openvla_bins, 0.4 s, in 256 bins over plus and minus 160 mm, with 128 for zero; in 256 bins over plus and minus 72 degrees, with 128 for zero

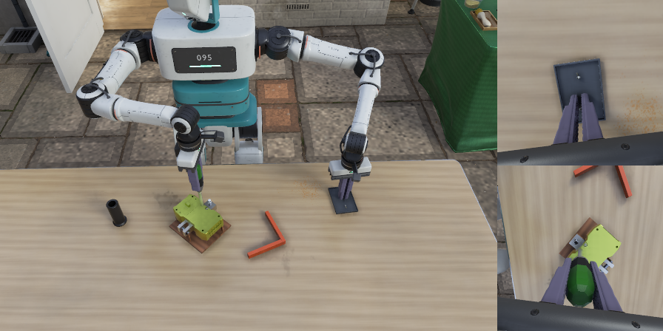R -158 51 1265, 3 67 74, -16 74 -66, 32. L 336 104 1448, 3 67 75, -99 11 -7, 7. Base. Camera 1173, -3 -67 -75

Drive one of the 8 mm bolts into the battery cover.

128 128 128 128 128 128 0 128 128 128 128 128 128 0 128 128 128
